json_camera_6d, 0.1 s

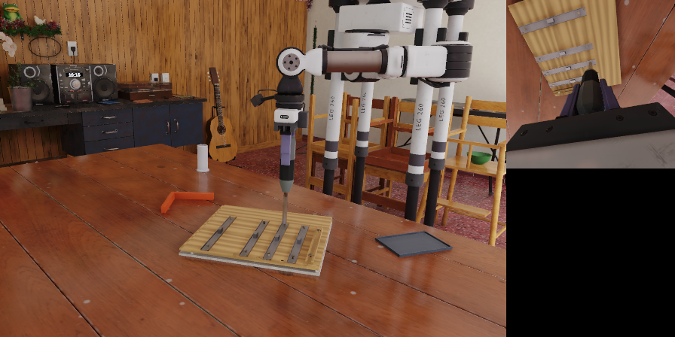R 82 -25 1002, -1 96 26, 27 -25 93, 34. Base. Camera 439, 2 -96 -27
{"arm": {"position": [0.082, -0.025, 1.002], "rotation": [-0.964, -0.083, 0.254, 0.267, -0.250, 0.931], "gripper": 0.034}, "base": [0.000, 0.000, 0.000]}

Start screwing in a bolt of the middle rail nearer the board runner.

{"arm": {"position": [0.083, -0.022, 1.003], "rotation": [-0.964, -0.083, 0.254, 0.266, -0.250, 0.931], "gripper": 0.000}, "base": [0.000, 0.000, 0.000]}
